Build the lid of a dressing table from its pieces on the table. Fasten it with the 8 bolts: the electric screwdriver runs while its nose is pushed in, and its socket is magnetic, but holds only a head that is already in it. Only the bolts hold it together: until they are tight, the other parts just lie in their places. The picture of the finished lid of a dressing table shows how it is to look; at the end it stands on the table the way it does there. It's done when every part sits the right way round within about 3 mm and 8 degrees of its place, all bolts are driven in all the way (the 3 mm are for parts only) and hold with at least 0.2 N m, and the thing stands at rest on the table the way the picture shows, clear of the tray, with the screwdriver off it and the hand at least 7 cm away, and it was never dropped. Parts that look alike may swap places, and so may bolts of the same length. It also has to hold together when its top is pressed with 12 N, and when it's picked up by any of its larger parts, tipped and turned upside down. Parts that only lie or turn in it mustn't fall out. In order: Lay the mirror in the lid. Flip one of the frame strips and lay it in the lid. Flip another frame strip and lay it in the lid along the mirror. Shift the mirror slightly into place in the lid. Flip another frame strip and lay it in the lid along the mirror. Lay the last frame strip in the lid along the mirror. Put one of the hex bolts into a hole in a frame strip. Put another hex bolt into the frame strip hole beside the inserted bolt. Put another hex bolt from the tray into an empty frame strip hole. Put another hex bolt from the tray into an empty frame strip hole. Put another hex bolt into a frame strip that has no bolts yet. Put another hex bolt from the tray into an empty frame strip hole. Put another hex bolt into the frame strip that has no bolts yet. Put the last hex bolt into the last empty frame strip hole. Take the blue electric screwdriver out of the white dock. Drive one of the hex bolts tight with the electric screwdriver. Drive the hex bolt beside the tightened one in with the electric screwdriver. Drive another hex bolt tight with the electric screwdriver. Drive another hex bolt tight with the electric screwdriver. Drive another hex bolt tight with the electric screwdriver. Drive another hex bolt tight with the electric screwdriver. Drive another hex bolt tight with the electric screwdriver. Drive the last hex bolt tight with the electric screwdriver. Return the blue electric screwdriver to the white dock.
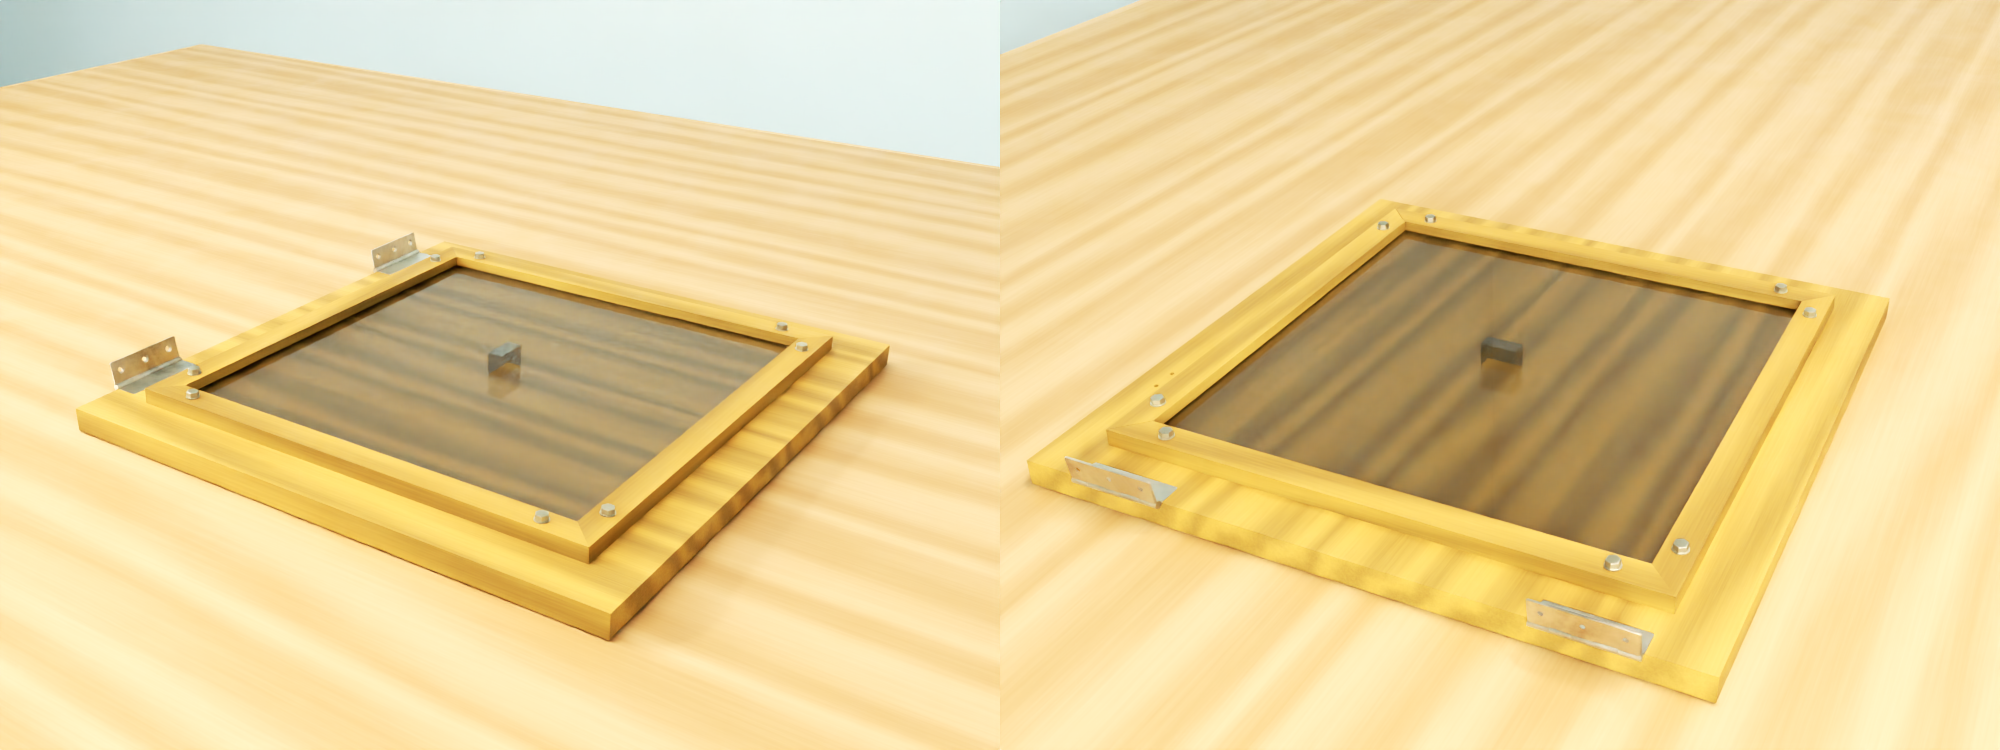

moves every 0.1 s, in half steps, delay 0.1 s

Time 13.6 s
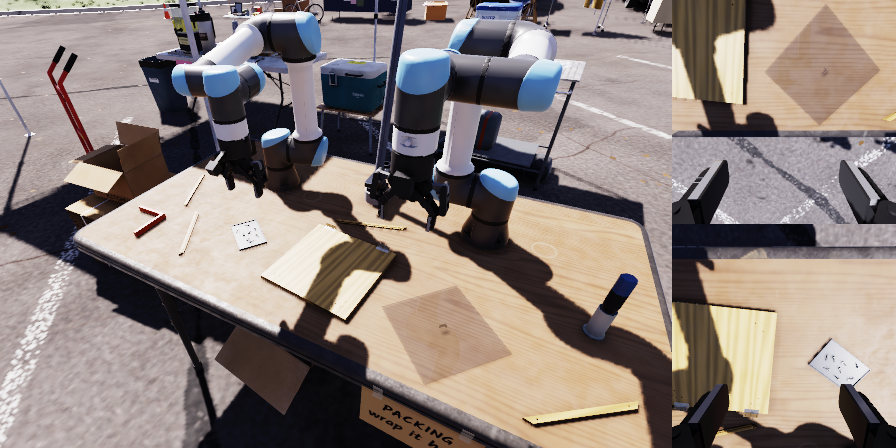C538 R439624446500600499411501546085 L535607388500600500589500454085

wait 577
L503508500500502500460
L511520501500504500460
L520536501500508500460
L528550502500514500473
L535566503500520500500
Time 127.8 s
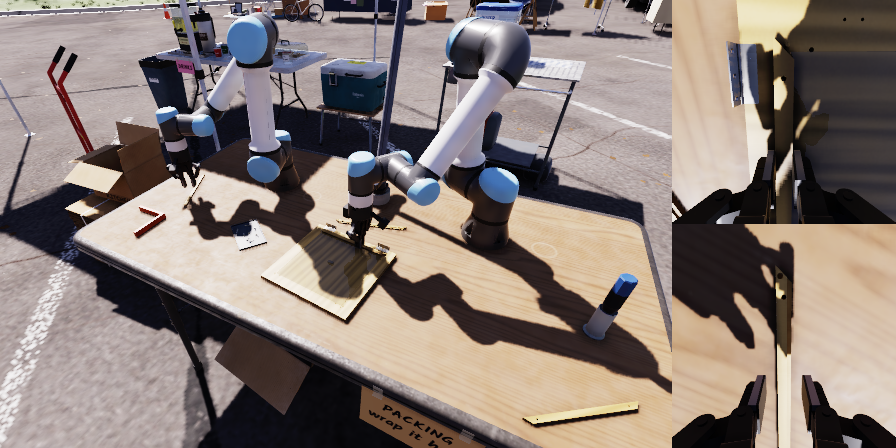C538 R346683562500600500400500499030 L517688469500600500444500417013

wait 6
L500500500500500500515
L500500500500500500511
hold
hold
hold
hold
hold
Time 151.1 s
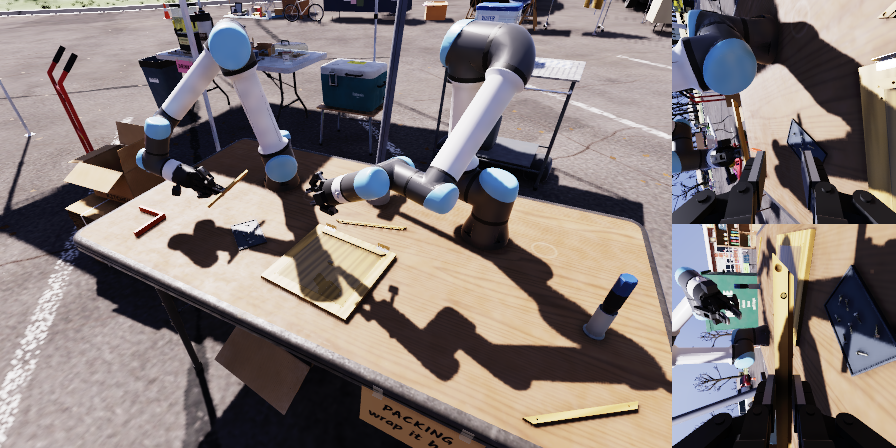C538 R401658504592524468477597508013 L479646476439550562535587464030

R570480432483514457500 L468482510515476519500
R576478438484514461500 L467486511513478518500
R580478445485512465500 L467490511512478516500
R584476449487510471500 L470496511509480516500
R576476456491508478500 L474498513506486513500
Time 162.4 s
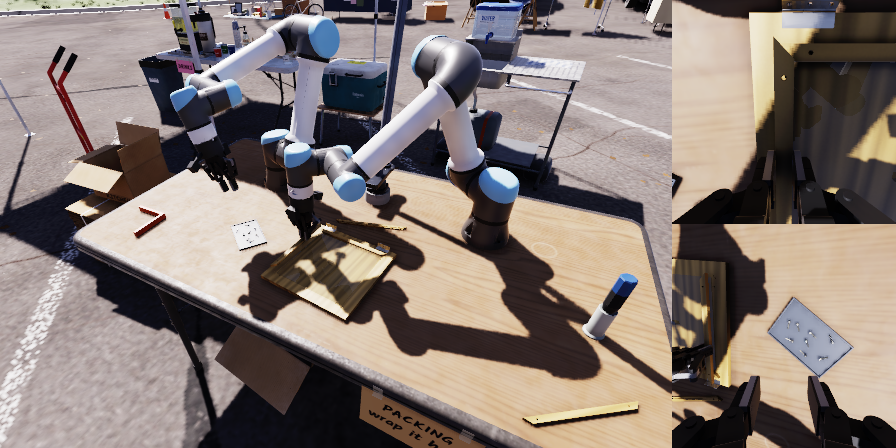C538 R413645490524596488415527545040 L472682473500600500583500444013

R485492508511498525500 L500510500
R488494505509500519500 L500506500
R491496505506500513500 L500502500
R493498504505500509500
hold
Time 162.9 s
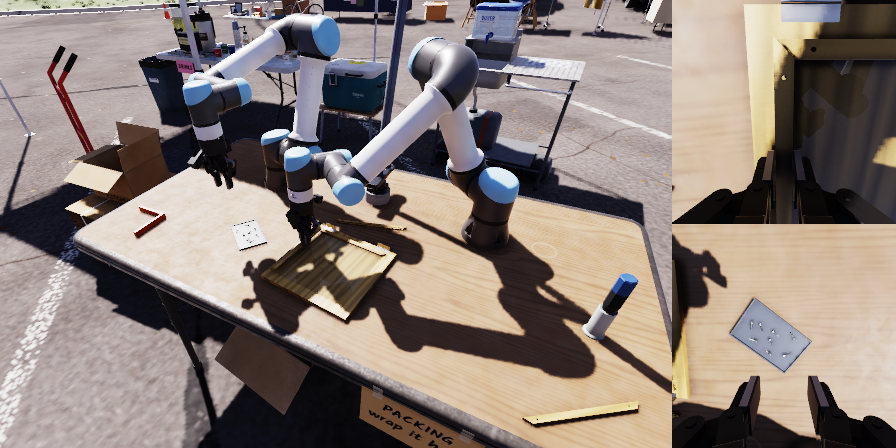C538 R409643492503600498412504546040 L472685473500600500583500444013

R499500501503500503500
hold
hold
hold
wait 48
L500504500
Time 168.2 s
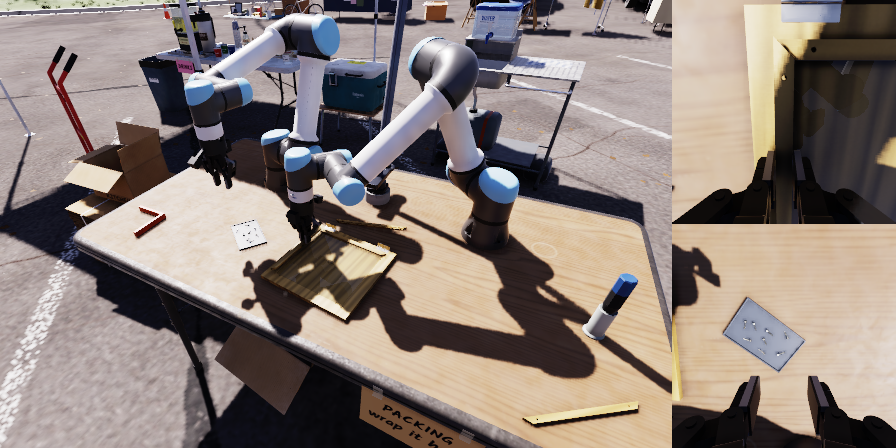C538 R408643492501600500412500547040 L472685473500600500583500444013

L501506499
L501506499
L501506499
L501506499
L501504499
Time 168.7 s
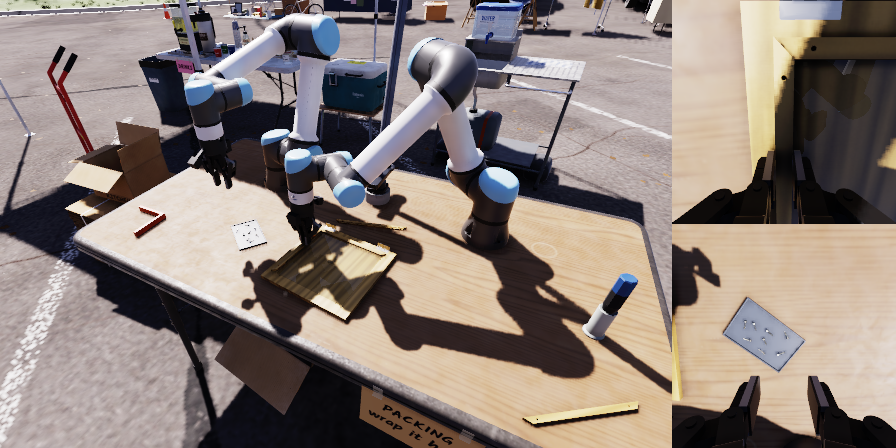C538 R408643492501600500412500547040 L472686472500600500583500444013

L500504500
L500504500
L500504500
hold
L501504501
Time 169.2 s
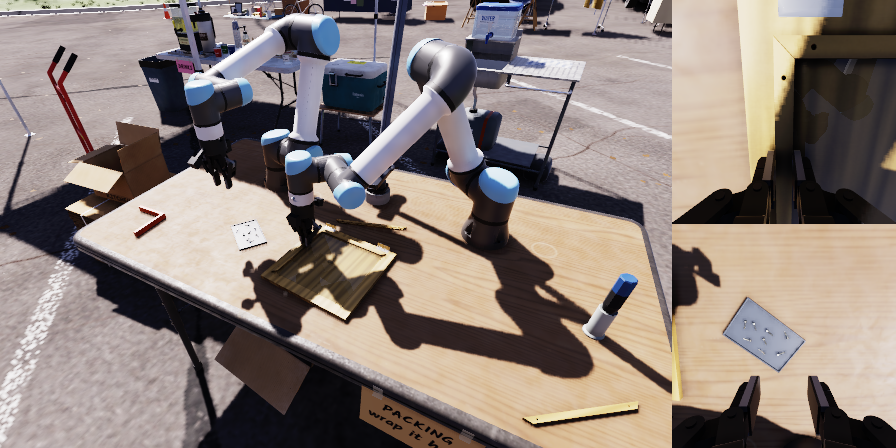C538 R408643492501600500412500547040 L473687472500600500583500444013

hold
L501504499
hold
L500500500
hold
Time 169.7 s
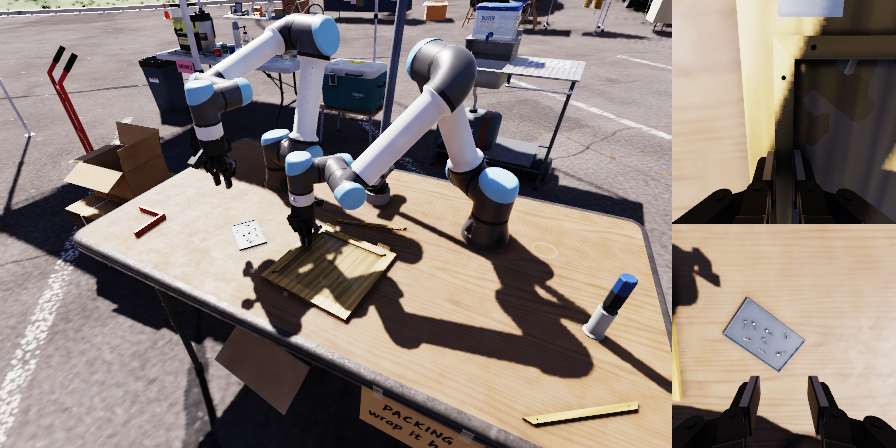C538 R408643492501600500412500547040 L473688472499600500583501445013

hold
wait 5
L500500500500500500514
L500500500499500499511
hold
hold
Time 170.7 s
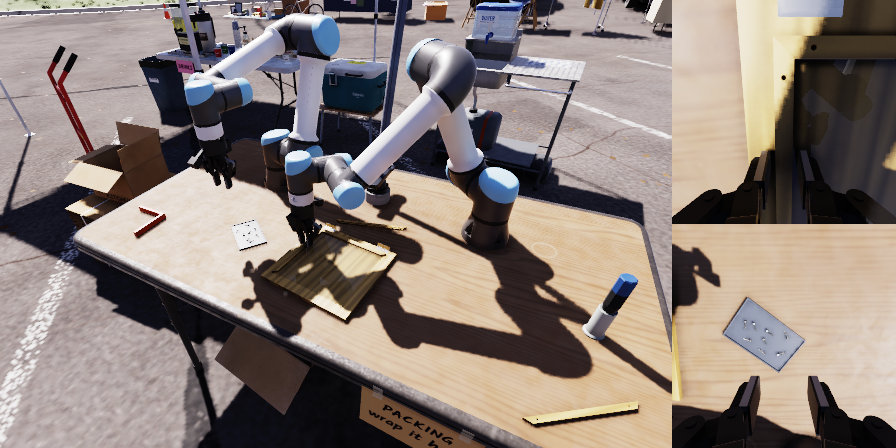C538 R408643492501600500412500547040 L473688472500600499583500445024

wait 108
L501492499
L501476499
L511468488501500501510
L524468470
L542480449
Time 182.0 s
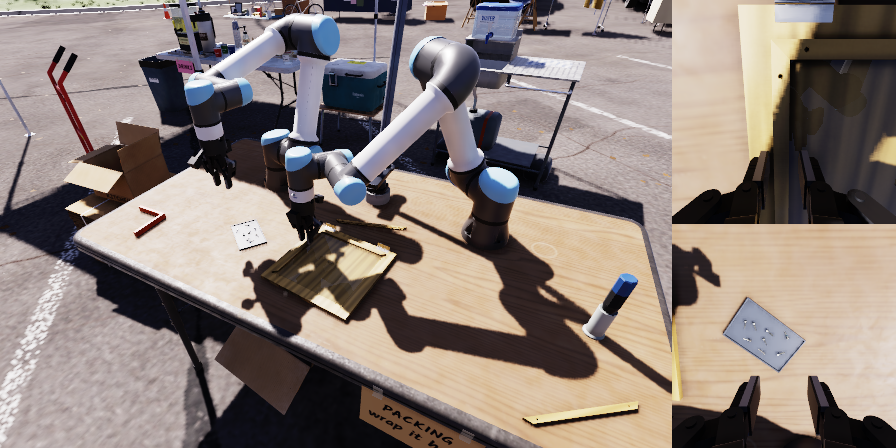C538 R409643492501600500412500547040 L474683471500600500583500445034

L556490431
L565498423
L566502424
L554510438
L529520463500500497500
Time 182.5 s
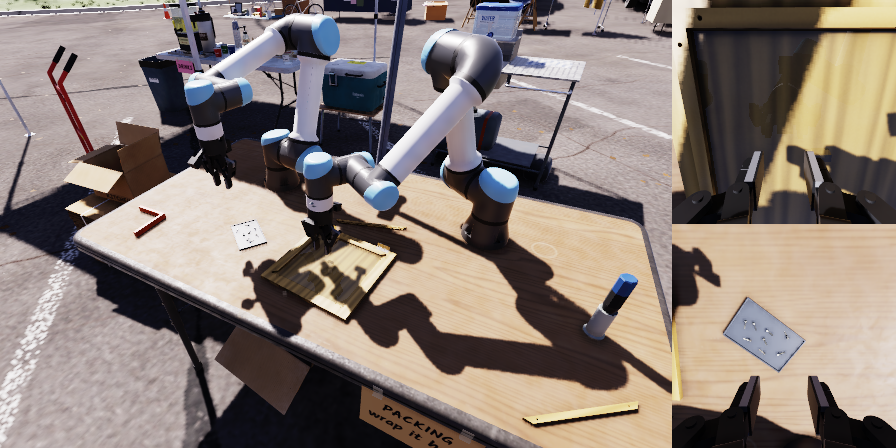C538 R408643492501600500412501547040 L489681453499600500583501445034

L514524482
R500500500 L505522493
L500516500
L499510501
L500506500
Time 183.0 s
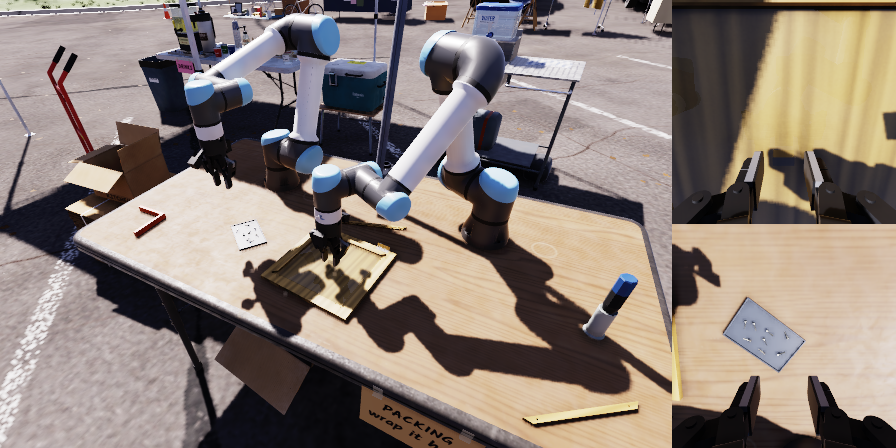C538 R408643492501600500412500547040 L493686448500600501583500445034

hold
L500502500
L500500500500500500476
hold
hold
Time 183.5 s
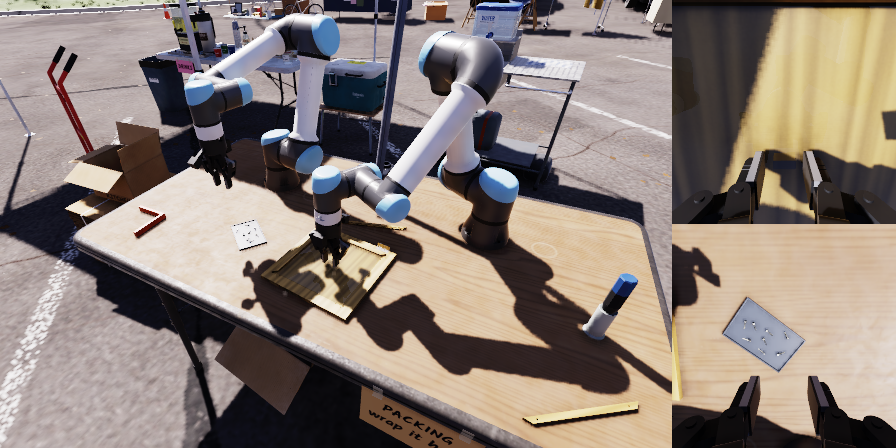C538 R408643492501600500412500547040 L493687448500600500583500445020

hold
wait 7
L500500503
L500500506
L500500506
L498500504
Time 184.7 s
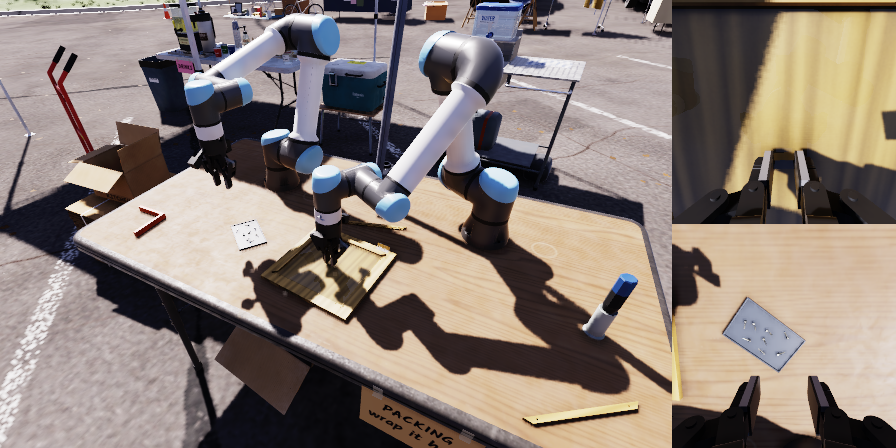C538 R408643492501600500412500547040 L493687448500600500583500444018

L498500504
L498502504
hold
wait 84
L500500503500500500517
hold
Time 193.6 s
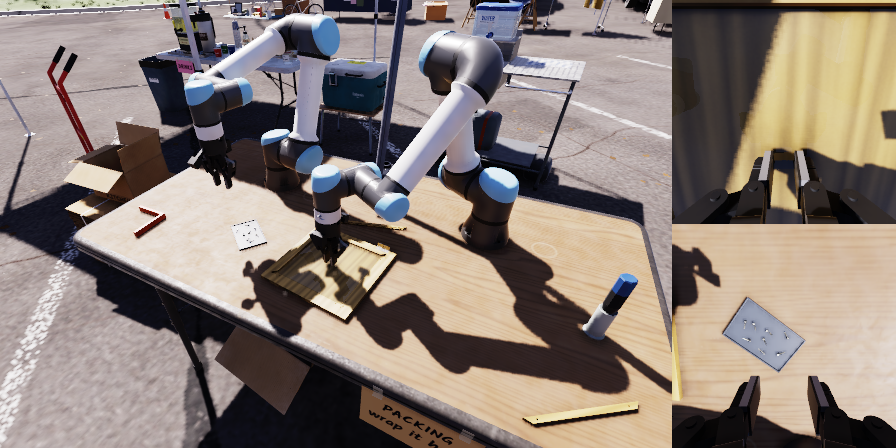C538 R408643492501600500412500547040 L493687449500600500583500445018

hold
hold
L500494500
L500480500
L505466506500504500496
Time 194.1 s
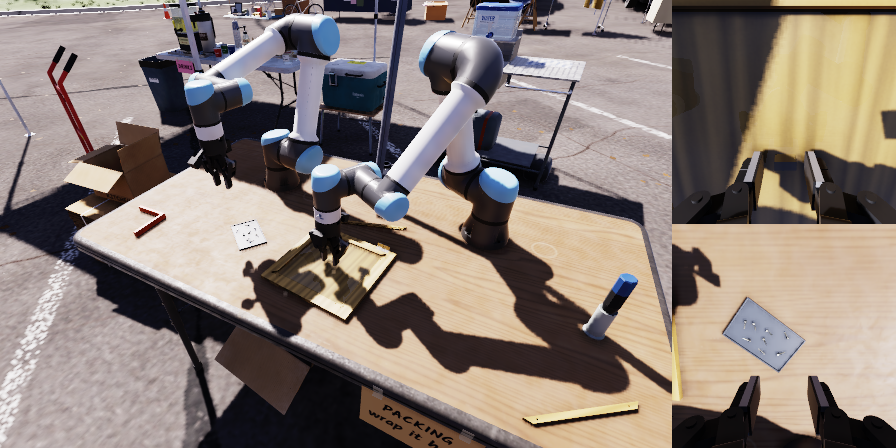C538 R408643492501600500412500547040 L493687449500600500583500445035

L513452515500510500500
L527454530500520500500
L537468545500528500506
L544482555500532500500
L544492552501534499500
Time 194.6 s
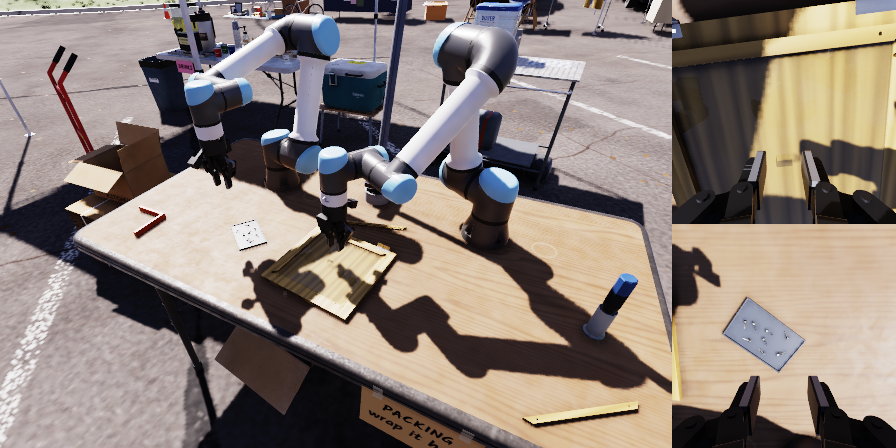C538 R408643492501600500412500547040 L499676456500600499574500433031

L541496549501534499500
L539498546501532499500
L539496546501534499500
L537498545500534500500
L537498545500534500500
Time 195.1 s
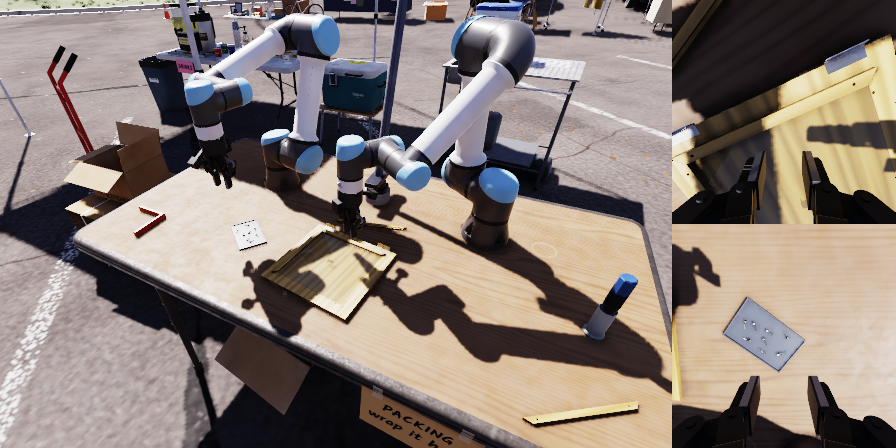C538 R408643492501600500412500547040 L510675469500600500549500413031

L536498543501534499500
L534498544501532499500
L539498546500532500500
L540496548500534500500
L540496548501534499500
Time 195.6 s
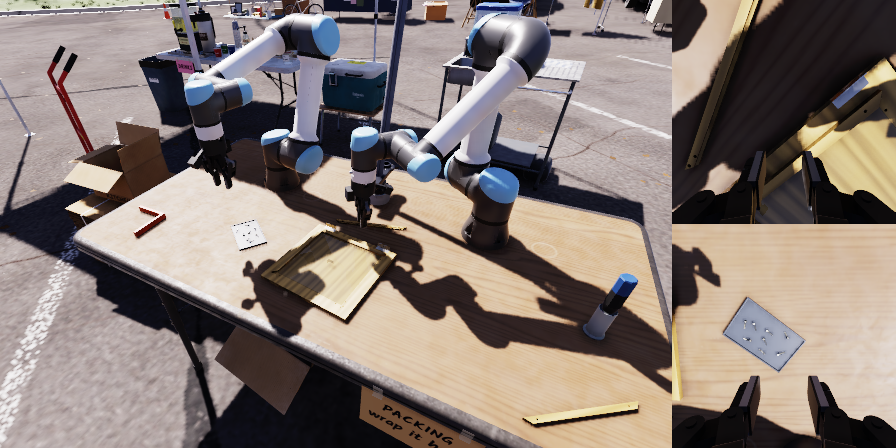C538 R408643492501600500412500547040 L520674482499600500519500402031

L543500550500534497500
L545502553500534500500
L544508552500530500500
L535520542501524499500
L524528527501516499500
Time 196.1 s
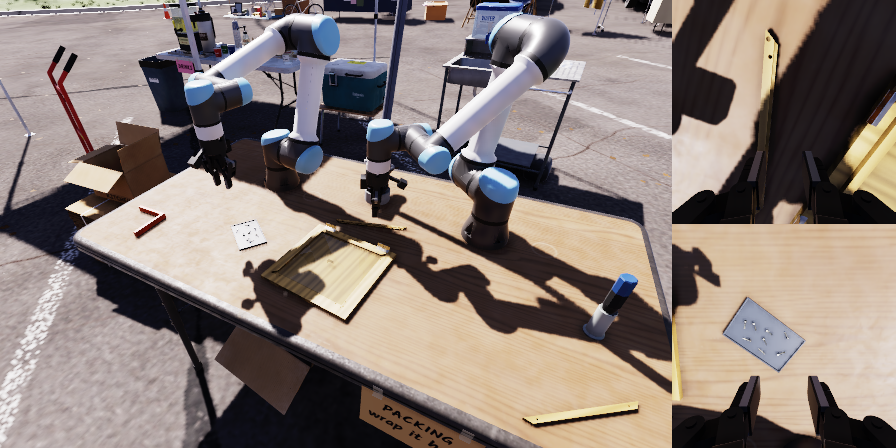C538 R408643492501600500412500547040 L532675496499600499487499401031

L512530513501508499500
L505526506500504500500
L501520501
L500514500
L500510500
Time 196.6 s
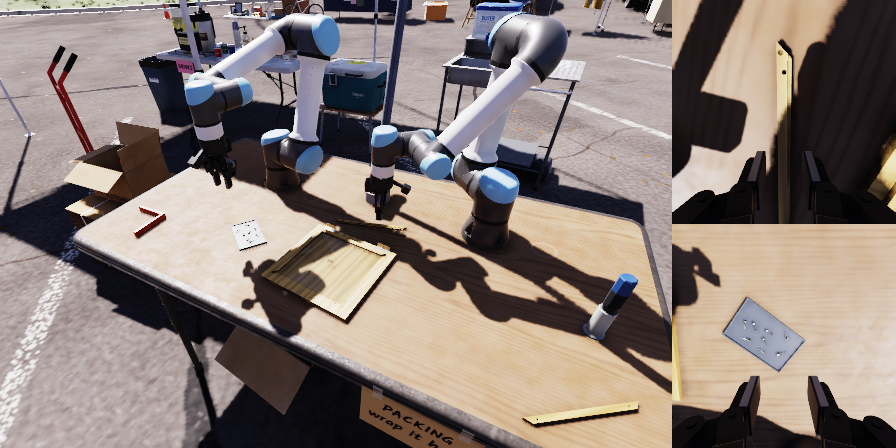C538 R408643492501600500412500547040 L536682500500600500478500402031

L500506500
hold
hold
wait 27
L500502500
L500508500
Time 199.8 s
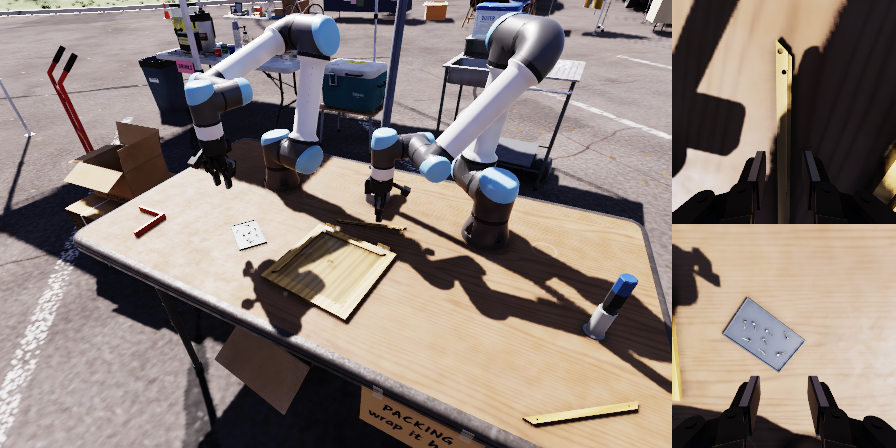C538 R408643492501600500412500547040 L536683500500600500478500402031

L500520500
L500532500
L500534500
L501524501
L500514500500500500500
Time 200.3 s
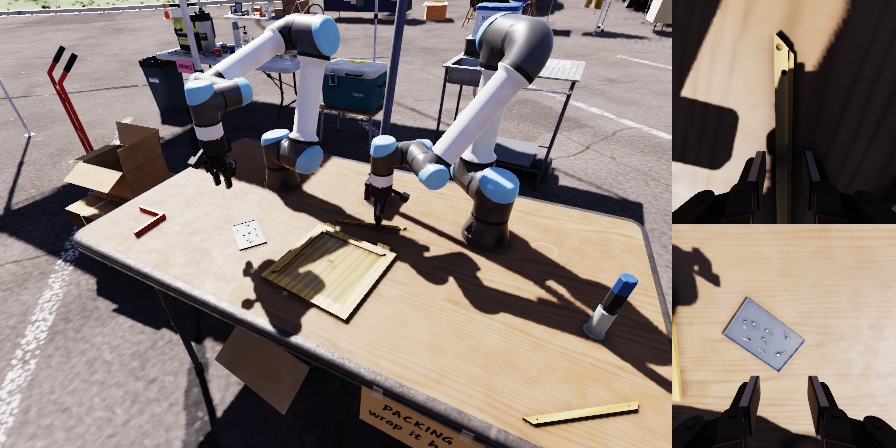C538 R408643492501600500412500547040 L536690500500600500478500402031

L500508500
L500506500
hold
hold
L500500500500500500477
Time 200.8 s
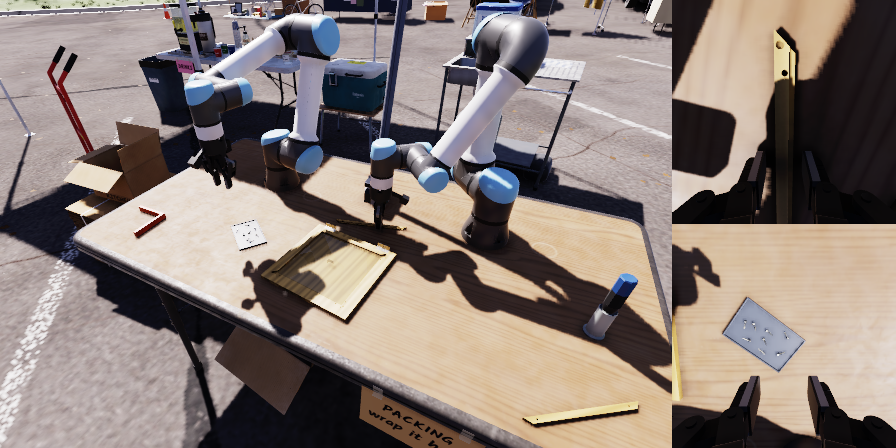C538 R408643492501600500412500547040 L536692500500600500478500402031

hold
hold
hold
hold
L500500500500500500494
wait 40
R501500499500500500490 L500498500
R510498491497496494500 L500486500
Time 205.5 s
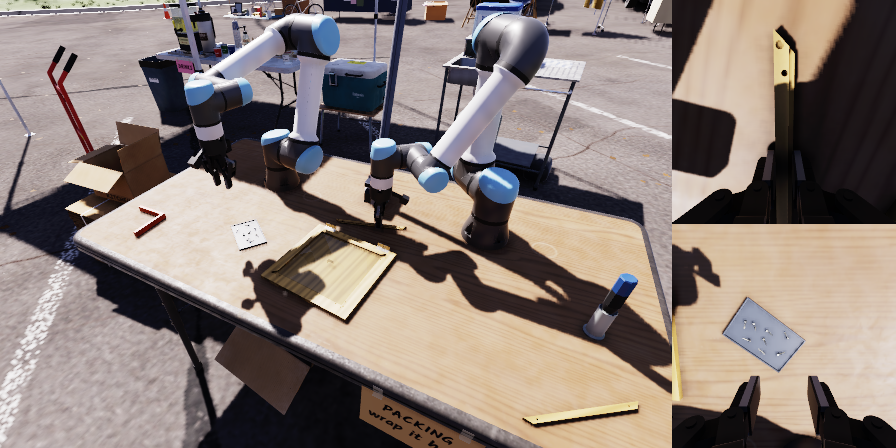C538 R408643492501600500412500547040 L536692500500600500478500402013

R524496481495490488500 L500470500
R536496471491484481500 L499450499497502500500
R546496464487480474500 L496434496493504501500
R553494460488476465500 L491426487484508503500
R555494456487472458500 L483424478473510506500
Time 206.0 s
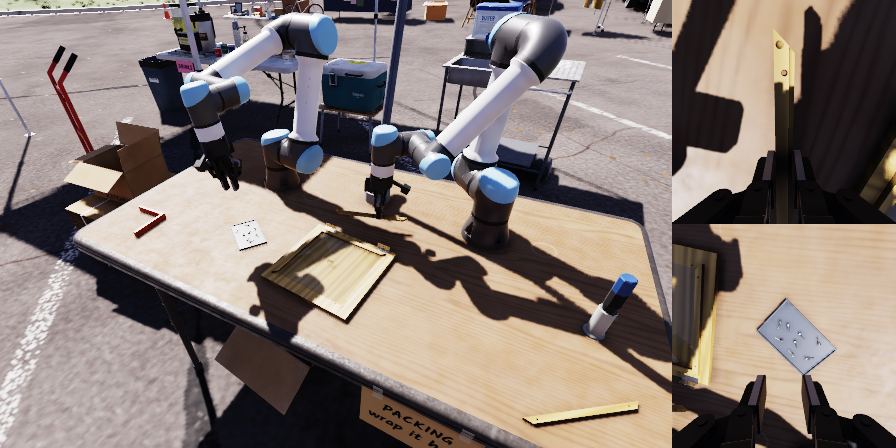C538 R418642485517598494408518533030 L535679499498600496476495403013

R555494456488468454500 L476430470468512507500
R553494460490468453500 L471442464467514508500
R550492463493470453500 L467452460468514510500
R549492464497468452500 L465458458468512512500
R549492464500468452500 L467462457467512514500
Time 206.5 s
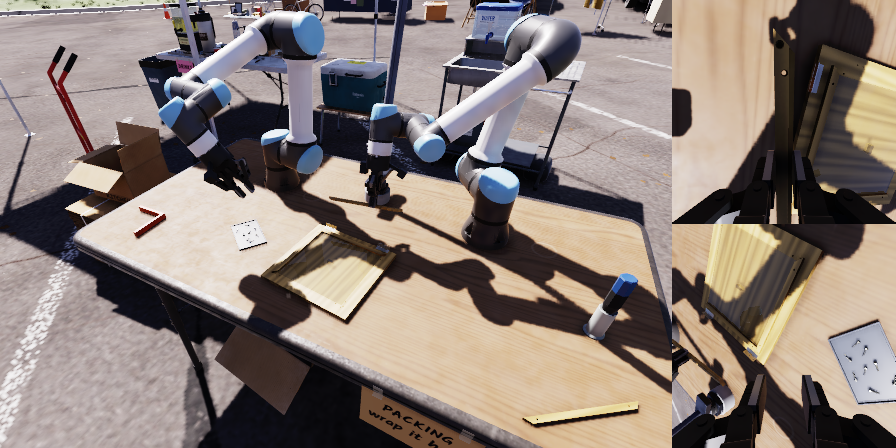C538 R433640474557582498418557504030 L528662490488594469467467412013

R547492466503468452500 L468464461467514514500
R546492467505468452500 L468464461468514515500
R544492466508468452500 L468464461468514515500
R544492466511468452500 L470464460469512517500
R544492466514468453500 L468464461469514517500
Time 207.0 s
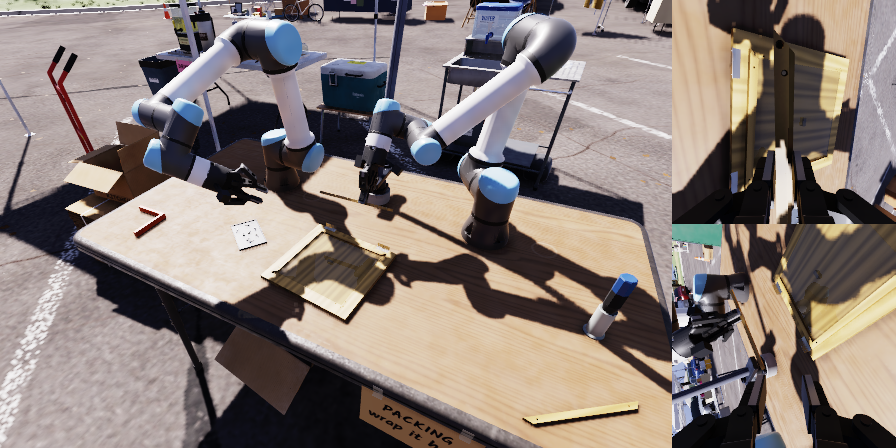C538 R445638465582552523450586487030 L519652479471579446463438430013

R544492466518468454500 L468464461471514518500
R546492464521468454500 L468464461471514518500
R549492464522468456500 L467462460469512520500
R550492463526468458500 L465460458471512521500
R556490463531468459500 L466460456472514523500
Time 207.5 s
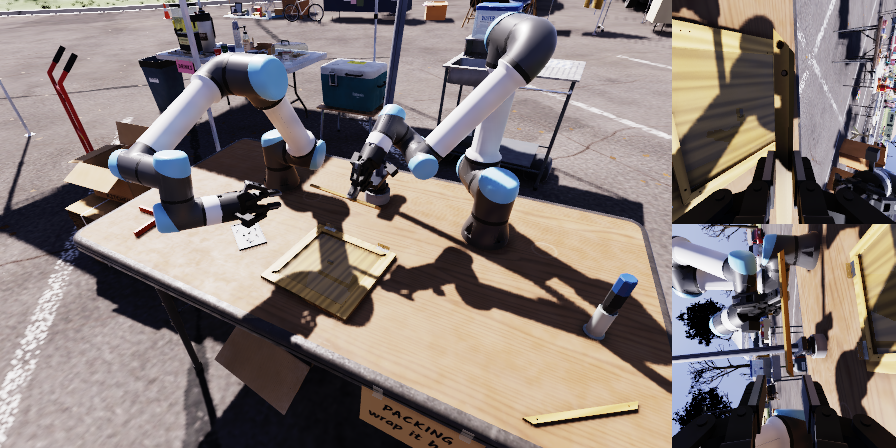C538 R459635455583512554490599494030 L510641468453556432467417454013

R559490466530468462500 L464458454472514523500
R558488481527474468500 L468460459475512520500
R551486497523480474500 L475466466479508516500
R539488511515488484500 L479474473487506512500
R527492518509494492500 L480482478490506509500
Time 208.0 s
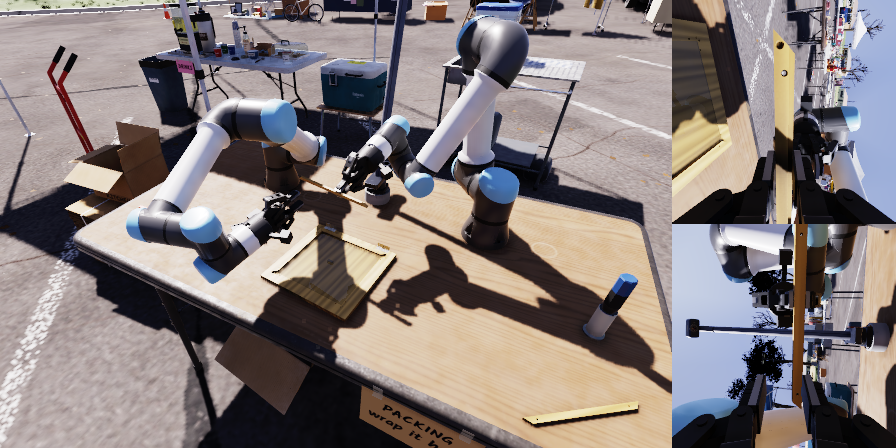C538 R474632451566477571515597517030 L502631458438533429478406475013

R516492515 L485486484493504507500
R512496511 L489490488496502504500
R508498509 L493494493497502503500
R504498507 L496496496
L497498497499500501500
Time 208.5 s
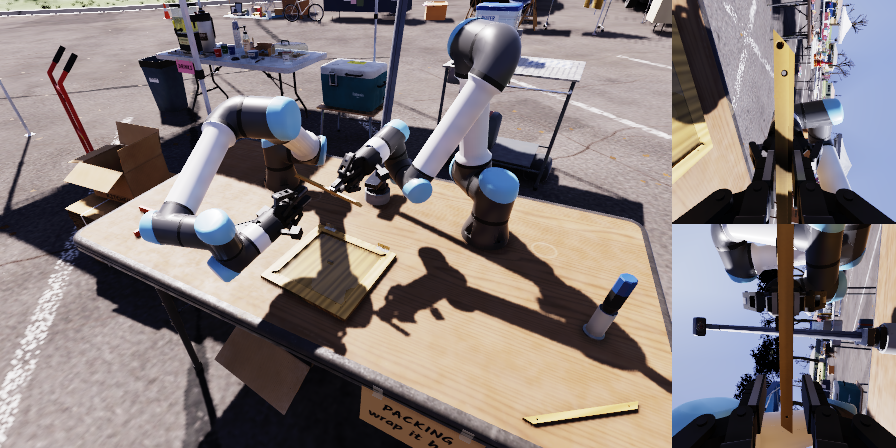C538 R477631454565474571517597520030 L499628454435527429482404481013

hold
hold
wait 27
R503500503
R507498507
R515496514
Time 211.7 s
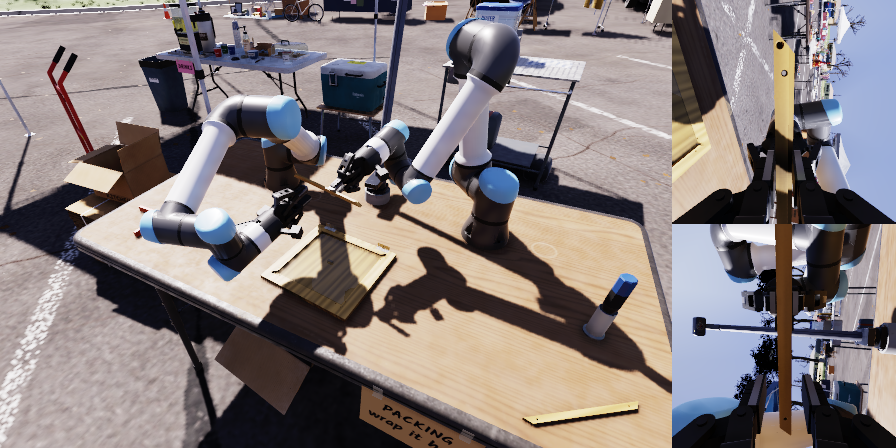C538 R478631455565474571517597520030 L499627454435526429482403481013

R523492523499500499500
R523490523499502499500
R516492515
R508496509500500500500
R505498506
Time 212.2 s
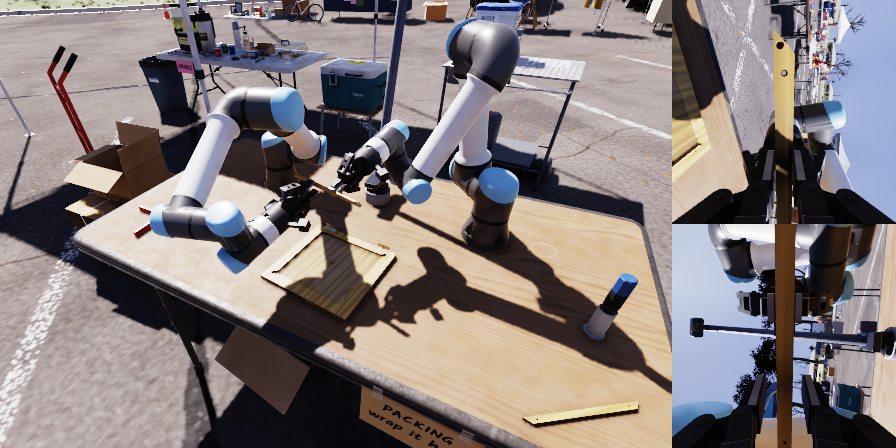C538 R482629459565474571518596519030 L499627454435526429482403481013

R504500504
hold
hold
R500500500500500500478
hold
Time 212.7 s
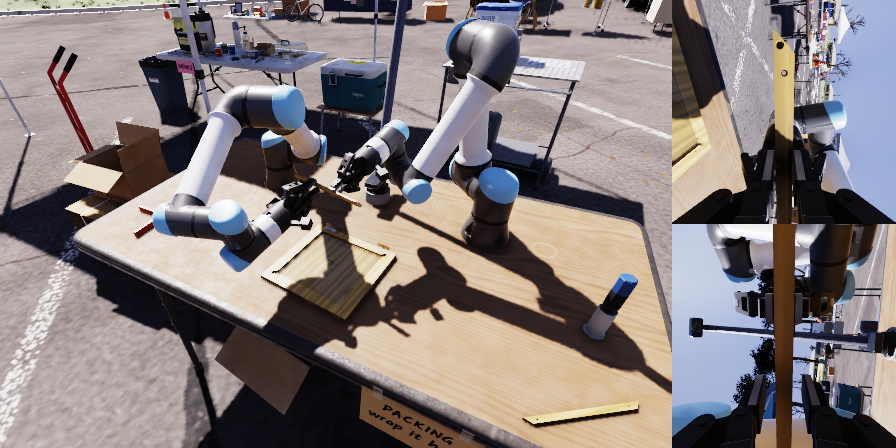C538 R483629460565474571518596519030 L499627454435526429482403481013

hold
hold
hold
R500500500500500500494
hold
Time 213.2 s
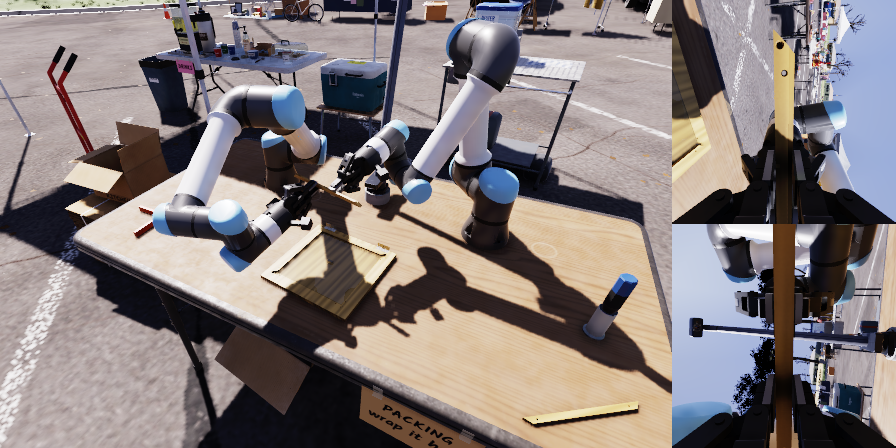C538 R483629460565473571518596519013 L499627454435526429482403481013

hold
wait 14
L500500500500500500517
hold
hold
hold
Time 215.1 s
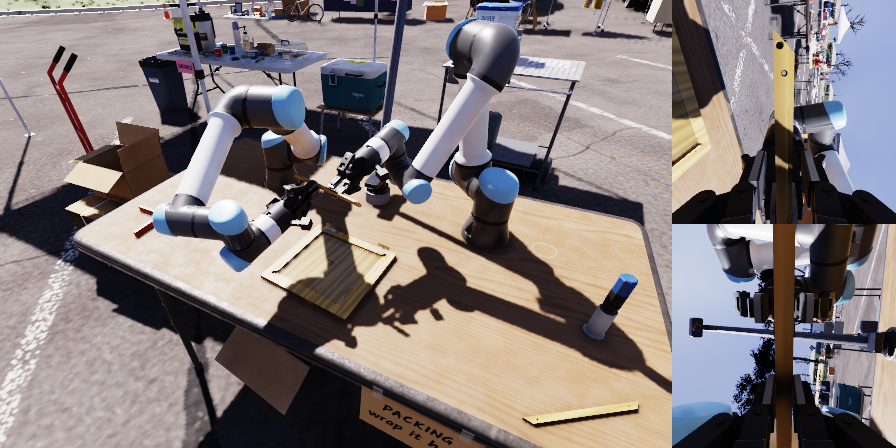C538 R483629460565473571518596519013 L499627454435526429482403481030

L501500501
R492504491499500501500 L509496510
R483512481496500504500 L522492521
R479524471485498513500 L540490521503498497500
R481536466476498521500 L556490512506496495500
R483546467467496529500 L565494477509494495500
